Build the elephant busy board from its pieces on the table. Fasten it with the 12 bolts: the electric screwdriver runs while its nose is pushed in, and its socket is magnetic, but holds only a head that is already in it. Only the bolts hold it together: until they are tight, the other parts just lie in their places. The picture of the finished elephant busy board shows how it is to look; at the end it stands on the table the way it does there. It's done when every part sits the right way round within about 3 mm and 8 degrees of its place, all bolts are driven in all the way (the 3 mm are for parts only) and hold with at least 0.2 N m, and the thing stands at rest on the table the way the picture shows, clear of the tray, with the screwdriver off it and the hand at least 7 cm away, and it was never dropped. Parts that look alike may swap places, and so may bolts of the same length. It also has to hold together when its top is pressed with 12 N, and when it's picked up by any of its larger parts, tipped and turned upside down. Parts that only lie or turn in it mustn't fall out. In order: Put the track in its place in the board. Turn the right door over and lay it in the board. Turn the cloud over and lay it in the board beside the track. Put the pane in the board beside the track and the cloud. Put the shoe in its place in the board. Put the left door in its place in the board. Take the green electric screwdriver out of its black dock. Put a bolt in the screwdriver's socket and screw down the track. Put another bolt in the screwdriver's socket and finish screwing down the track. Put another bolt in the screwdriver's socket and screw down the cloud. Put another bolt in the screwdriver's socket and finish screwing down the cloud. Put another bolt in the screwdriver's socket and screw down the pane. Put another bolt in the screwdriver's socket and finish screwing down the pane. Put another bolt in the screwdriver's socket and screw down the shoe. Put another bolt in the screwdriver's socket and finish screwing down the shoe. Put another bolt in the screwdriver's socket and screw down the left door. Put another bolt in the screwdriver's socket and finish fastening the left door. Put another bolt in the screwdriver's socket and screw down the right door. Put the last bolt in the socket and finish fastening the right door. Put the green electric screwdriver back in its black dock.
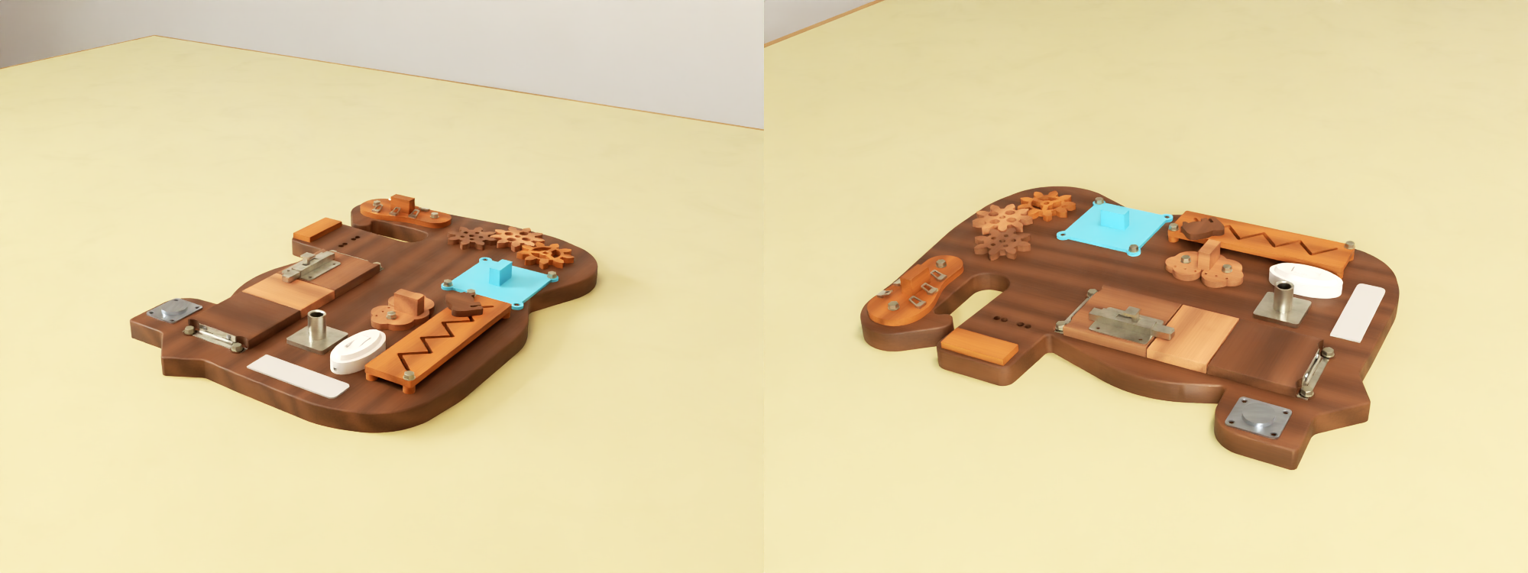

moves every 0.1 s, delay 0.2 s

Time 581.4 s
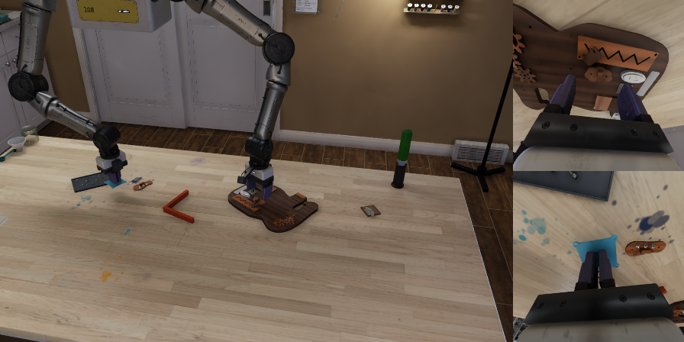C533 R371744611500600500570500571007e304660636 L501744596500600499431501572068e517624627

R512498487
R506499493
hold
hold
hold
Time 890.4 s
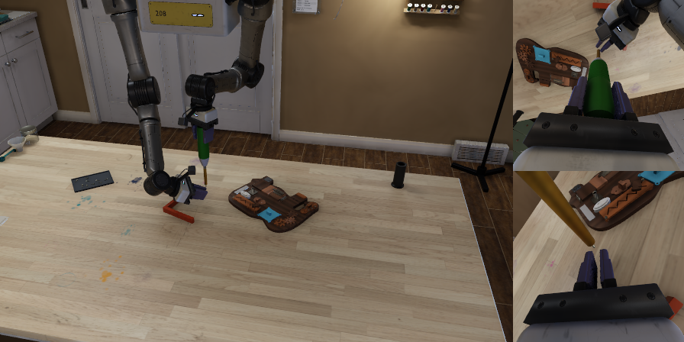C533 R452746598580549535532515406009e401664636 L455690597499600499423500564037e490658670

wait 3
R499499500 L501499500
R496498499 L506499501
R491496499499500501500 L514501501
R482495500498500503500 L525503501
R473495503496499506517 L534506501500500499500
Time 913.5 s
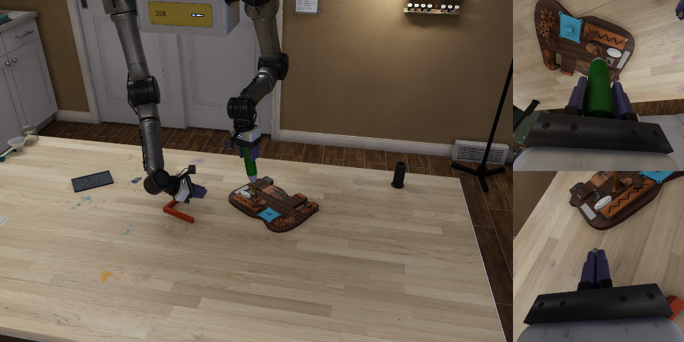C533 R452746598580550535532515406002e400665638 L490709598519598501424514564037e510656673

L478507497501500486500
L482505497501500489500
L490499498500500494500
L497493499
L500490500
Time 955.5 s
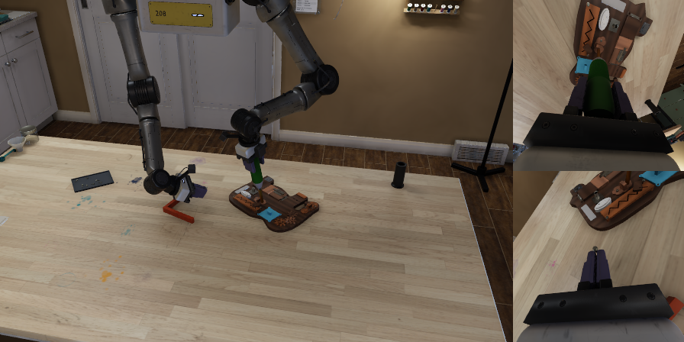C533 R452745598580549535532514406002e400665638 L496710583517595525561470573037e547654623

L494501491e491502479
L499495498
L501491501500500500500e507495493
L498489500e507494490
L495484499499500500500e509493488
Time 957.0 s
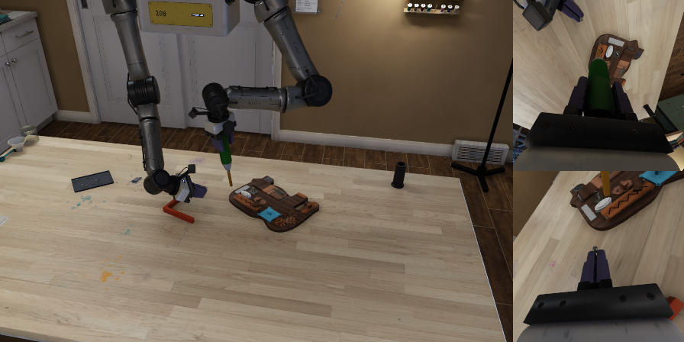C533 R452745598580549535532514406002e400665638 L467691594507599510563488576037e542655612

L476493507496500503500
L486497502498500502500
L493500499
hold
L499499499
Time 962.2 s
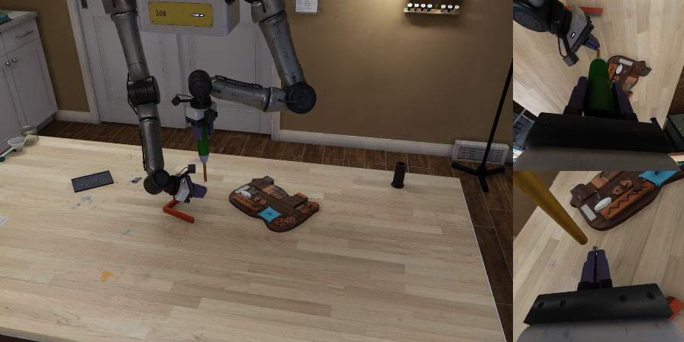C533 R452745598580549535532514406002e400665638 L454688598499600500564501577037e533659613

L501506498
L500506499
L500506500
L500505500
R500499500 L500504500
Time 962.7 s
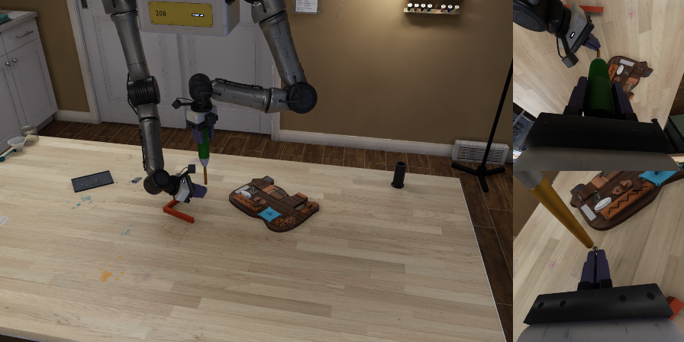C533 R452745598580549535532514406002e400665638 L454692598499600500564501577037e534659613

L500503500
L501502500
L501501499
hold
L500500498
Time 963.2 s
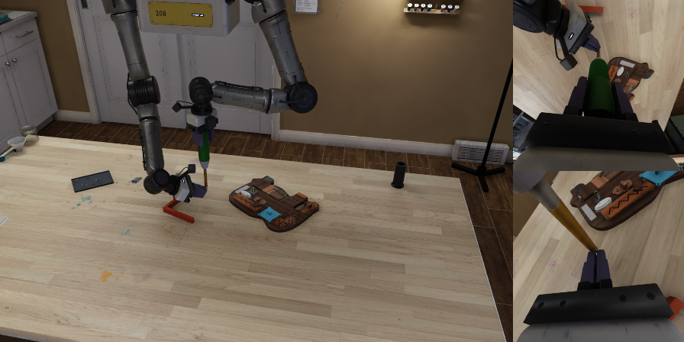C533 R452745599580549535532514406002e400665638 L454694598498600500564501577037e535659613

L500500498
L501500497500493500500
L500501498499477500500
L500501500499463500500
L499500501499458500500
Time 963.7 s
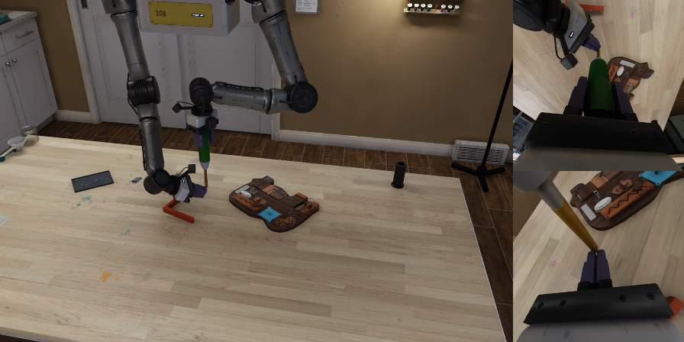C533 R452745598580549535532514406002e400665638 L455694597499600501558500582037e534660616

L500500500499457500500
L499499500499457500500e484507538
L499499500499457500500
L499499501498458500500
L499499500499458500500
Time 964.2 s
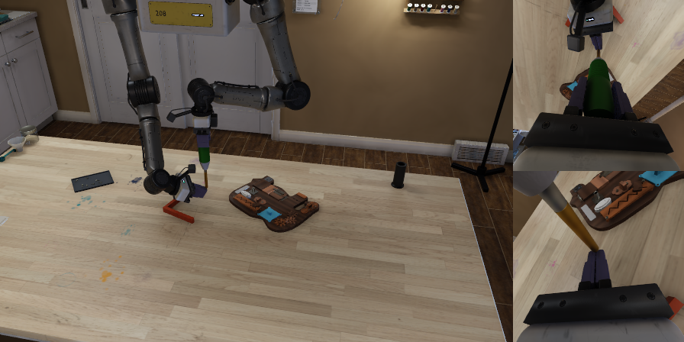C533 R452745598580549535532514406001e400665638 L455694597499600500484499599037e526664634

L500499500498458500500
L500499499498464500500
L500500499499480500500
L500500498499494500500
hold
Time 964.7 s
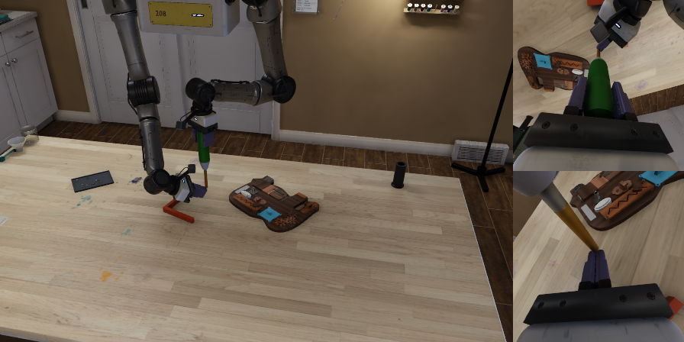C533 R452745598580549535532514406000e400665638 L455694598500600500424500565037e516664650

hold
hold
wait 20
R500500500501500500514
R500500500501500500508
R500500500500500500500
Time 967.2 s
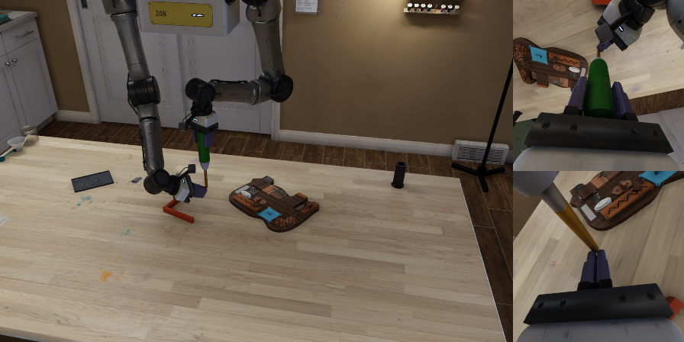C533 R452745598580549535532514406002e400665638 L455694598500600500423500564037e516664650

hold
hold
hold
L500497500
L500495500
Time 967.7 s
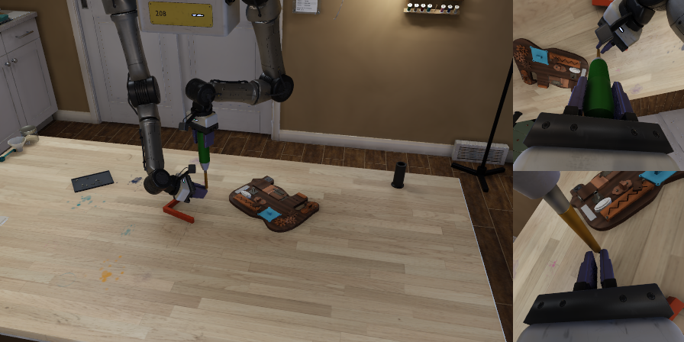C533 R452745598580549535532515406009e400665638 L455694597500600499423500564037e516664650

L501492500
L500490499
L500488499
L500488499
L500491500
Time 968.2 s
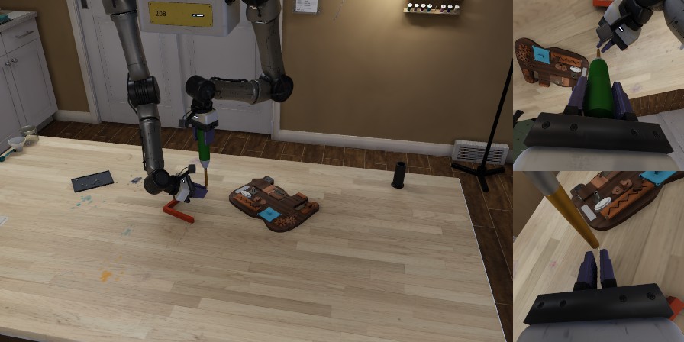C533 R452745598580549535532515406009e400665638 L455691597500600499423501564037e516664649

L500495500
hold
hold
hold
hold
hold
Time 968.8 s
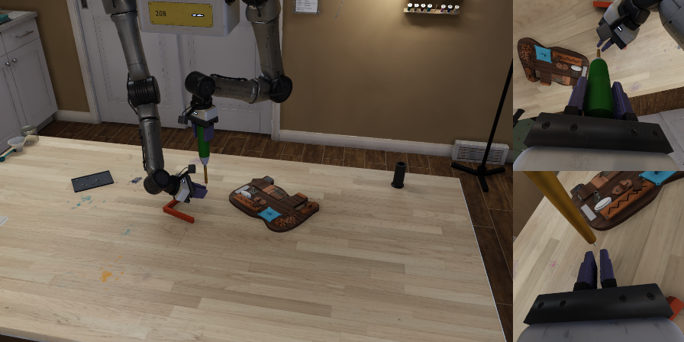C533 R452745598580549535532515406009e400665638 L455689597500600499423501564037e515664649

hold
hold
hold
hold
hold
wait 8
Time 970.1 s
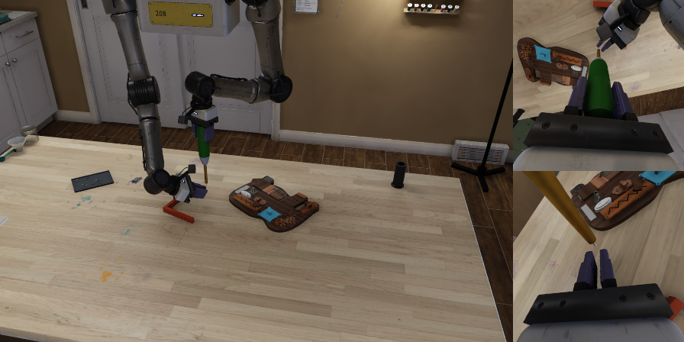C533 R452745598580549535532515406009e400665638 L455689597500600499423501564037e515664649

hold
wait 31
R498499499 L503499499
R495498498 L508500498
R489496497498500500500 L518501497
R480495498494499501500 L527503496
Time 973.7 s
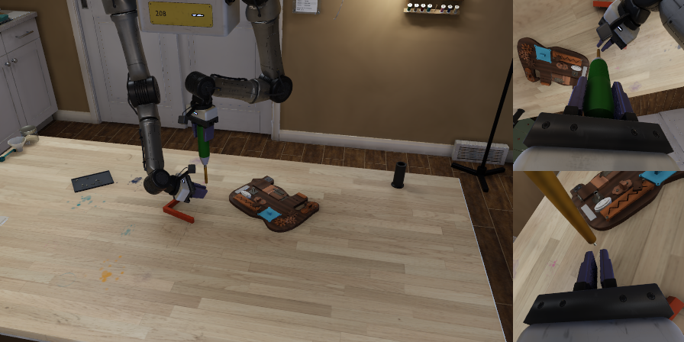C533 R451745598580549535532515406009e400665638 L456689597500600499423500564037e516664649

R471495501489497502517 L536504494
R462496506485495503500 L544506492
R456498509481493504500 L548507490
R452501513477491505500 L548507490
R449503514476490506500 L547507490
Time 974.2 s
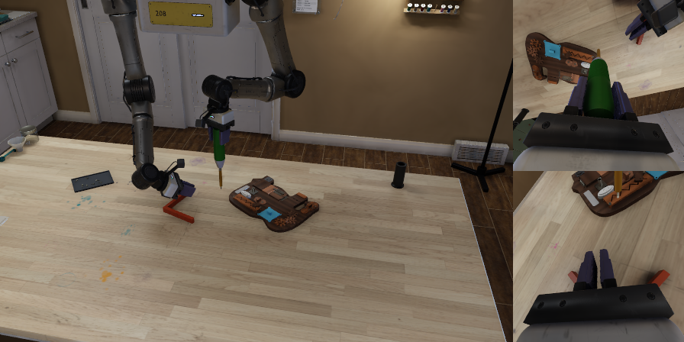C533 R437742599576558529537499407009e390667651 L473692594499600499423500564037e534658651

R448505514476489507500 L547507490
R448504513476489508500 L547508491
R448501513477488508500 L546509492e528480506
R448500512478487509500 L540510494
R448500509479486510500 L530509495
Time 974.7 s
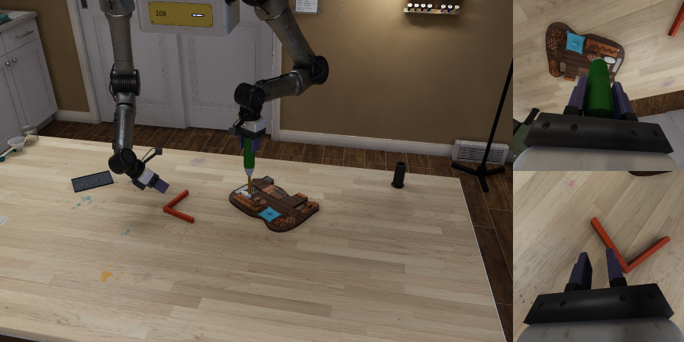C533 R409744605564576513555467424026e372665670 L498696589499600499423500564037e552648653

R449500508480486511500 L520508496
R447499509481486512500 L511507498
R446499510481485513500 L505504499
R447498510482485513500
R449499511483484514500e475482519
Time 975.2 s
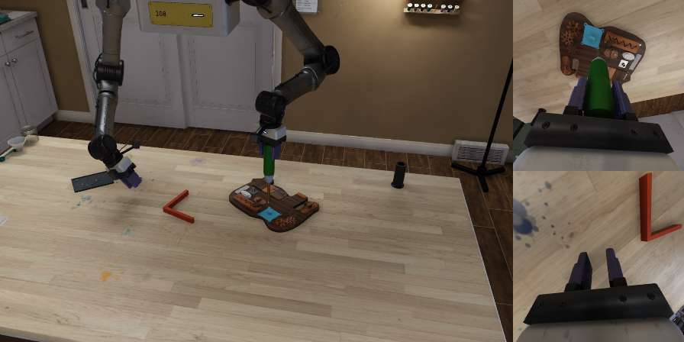C533 R382744610546589497579457456026e355658682 L510701587500600499423500564037e557644654

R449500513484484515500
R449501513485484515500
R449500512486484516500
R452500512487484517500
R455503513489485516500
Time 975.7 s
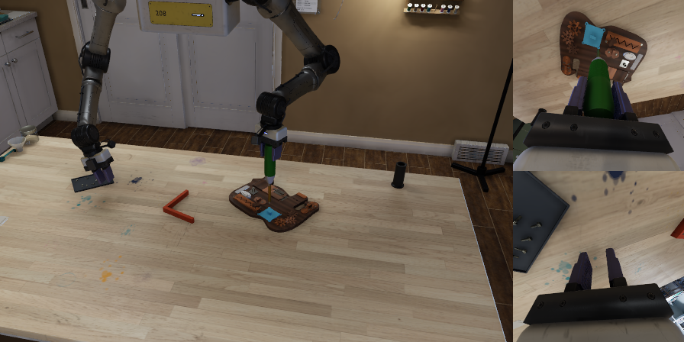C533 R354743616526594480596472494026e341648690 L510702587500600499423501564037e557643654

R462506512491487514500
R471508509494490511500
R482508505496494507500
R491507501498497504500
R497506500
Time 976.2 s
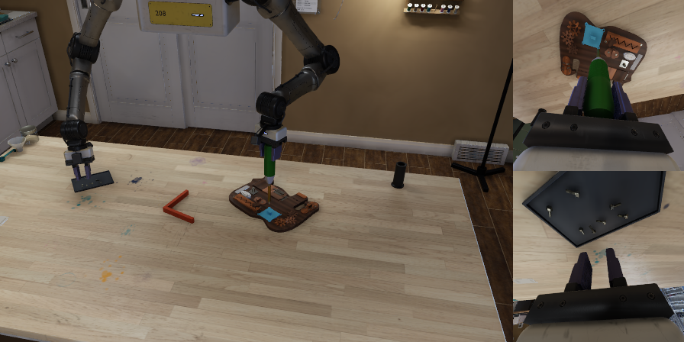C533 R334746622509594468598498520026e334643692 L510702587500600499423501564037e557643654

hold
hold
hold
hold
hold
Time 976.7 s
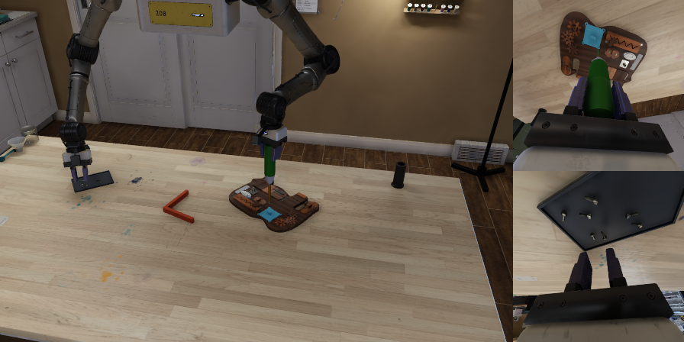C533 R333747622507594467598500522026e335643691 L510701587500600499423501564037e557643654

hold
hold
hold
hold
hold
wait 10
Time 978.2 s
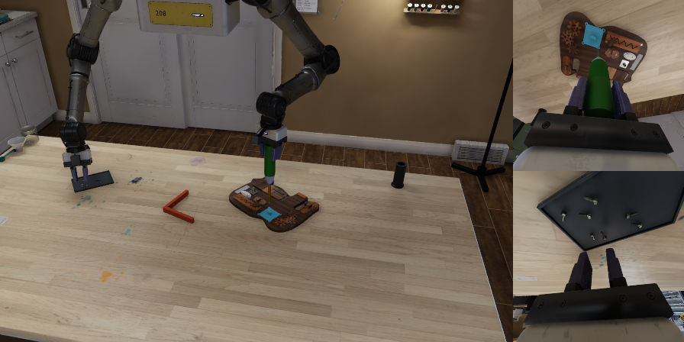C533 R333747622507594467598500522026e335643692 L510701587500600499423501564037e557643654

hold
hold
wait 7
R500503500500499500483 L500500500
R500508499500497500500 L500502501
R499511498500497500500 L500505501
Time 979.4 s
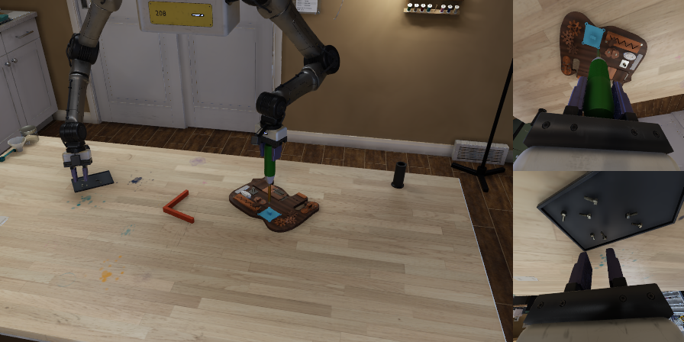C533 R333748622507594467598500522026e334643691 L510702587500600499423501564037e557643654

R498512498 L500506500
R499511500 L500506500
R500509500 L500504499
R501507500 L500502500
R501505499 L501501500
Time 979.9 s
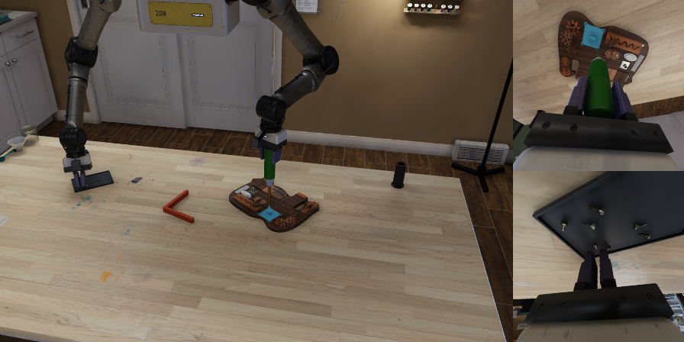C533 R332754621508594467597500525008e334646686 L510705588500600499423501564037e556644655

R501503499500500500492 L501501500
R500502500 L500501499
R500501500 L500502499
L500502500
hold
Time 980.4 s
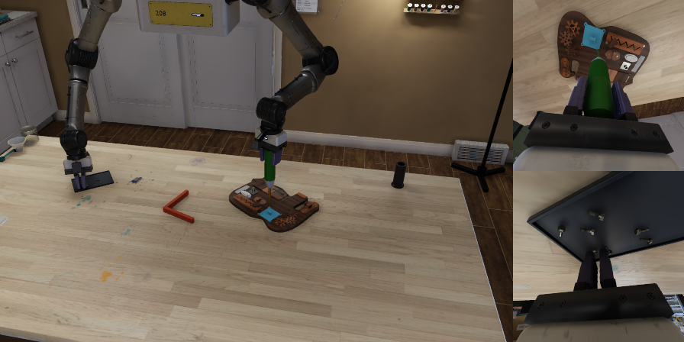C533 R332755621508594467597500524007e335646685 L510707587500600499423501564037e556644654

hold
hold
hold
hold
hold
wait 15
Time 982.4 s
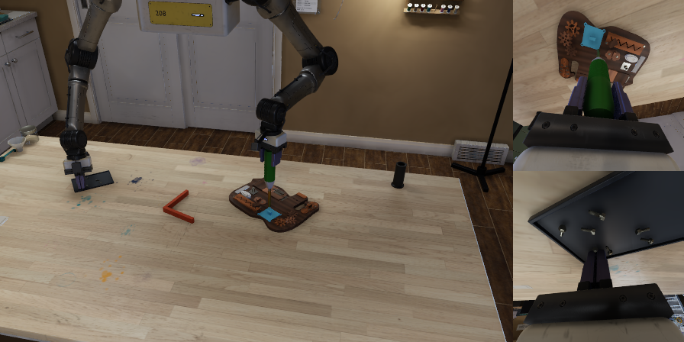C533 R332755621508594467597500525002e335646685 L510707588500600499423501564037e556644655

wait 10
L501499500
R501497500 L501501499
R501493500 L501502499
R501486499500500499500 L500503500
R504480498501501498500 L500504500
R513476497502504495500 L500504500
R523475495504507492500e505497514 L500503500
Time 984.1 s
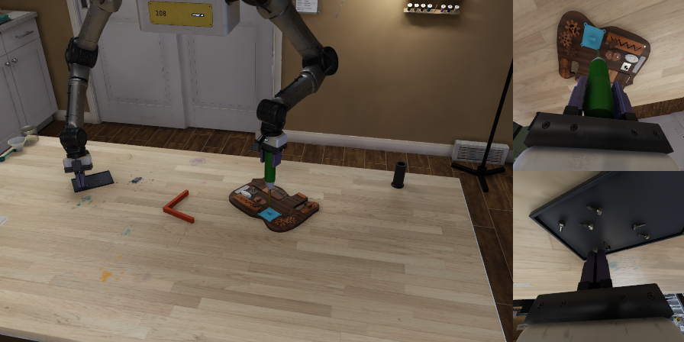C533 R333751621509594467597499524002e333644689 L511708587499600499423500564037e555645654

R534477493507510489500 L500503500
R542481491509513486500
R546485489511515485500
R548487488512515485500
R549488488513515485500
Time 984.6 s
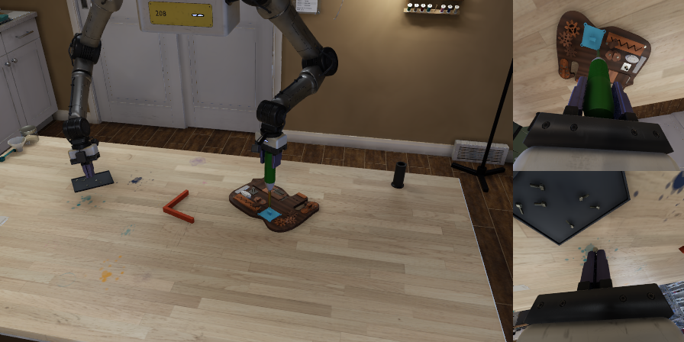C533 R349739618521595476598480506002e339646693 L511708587500600499423500564037e555645654

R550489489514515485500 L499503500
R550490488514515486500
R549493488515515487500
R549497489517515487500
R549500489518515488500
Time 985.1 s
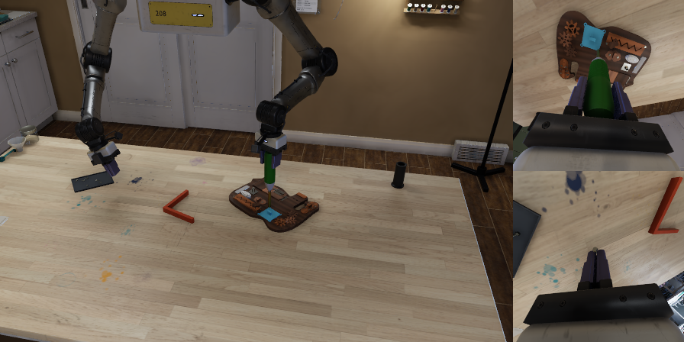C533 R375734612541591490586458472002e351655687 L510708587500600499423500564037e555645654

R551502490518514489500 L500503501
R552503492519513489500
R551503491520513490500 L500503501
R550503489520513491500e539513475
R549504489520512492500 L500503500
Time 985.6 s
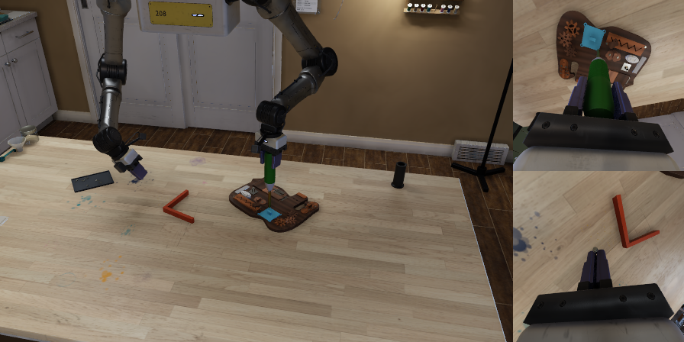C533 R402734607558581507565458437002e368663676 L510709587500600499423500564037e555645654

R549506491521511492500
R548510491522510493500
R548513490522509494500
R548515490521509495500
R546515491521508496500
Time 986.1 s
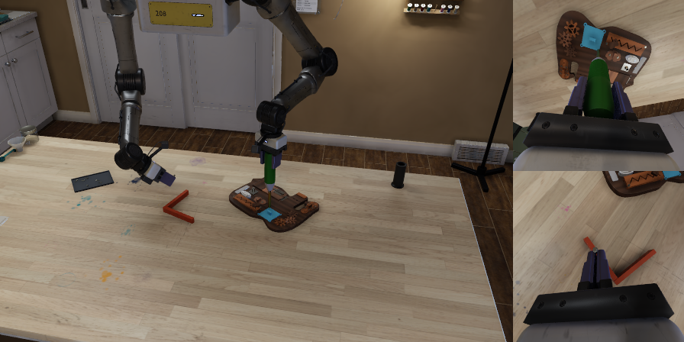C533 R428738602572566522545481413002e387667660 L510709587500600499423500564037e555645654

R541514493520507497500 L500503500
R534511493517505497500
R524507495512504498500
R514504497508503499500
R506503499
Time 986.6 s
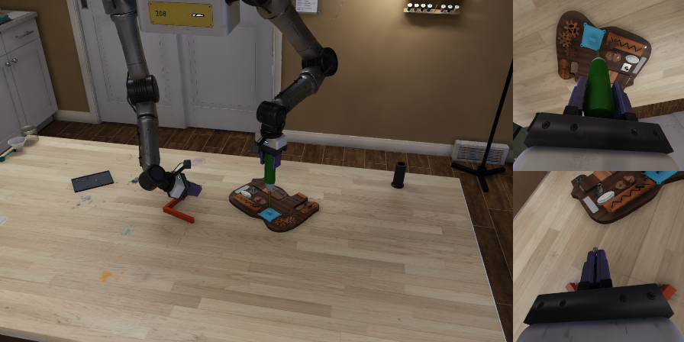C533 R450745598579550534533510406002e400665639 L511709587500600499423500564037e555645654

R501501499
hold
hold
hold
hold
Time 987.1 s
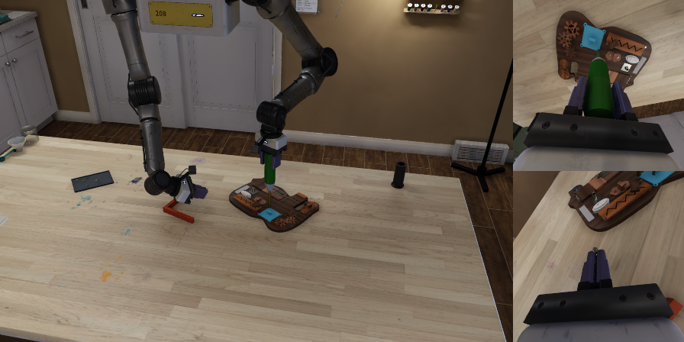C533 R452745598580549535531515406002e401665637 L510709587500600499423500564037e555645654

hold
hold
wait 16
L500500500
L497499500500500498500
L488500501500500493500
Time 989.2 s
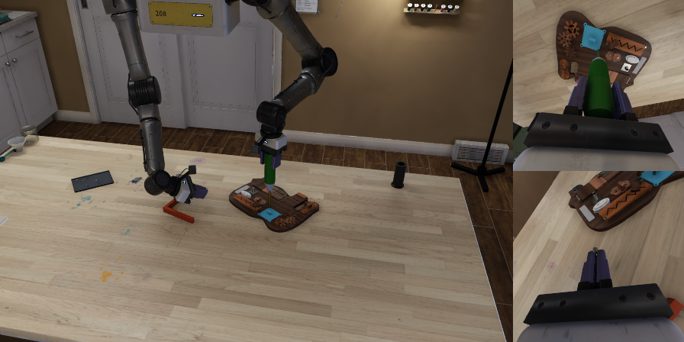C533 R452745598580549535532515406002e401665637 L510709587500600499423500564037e555645654

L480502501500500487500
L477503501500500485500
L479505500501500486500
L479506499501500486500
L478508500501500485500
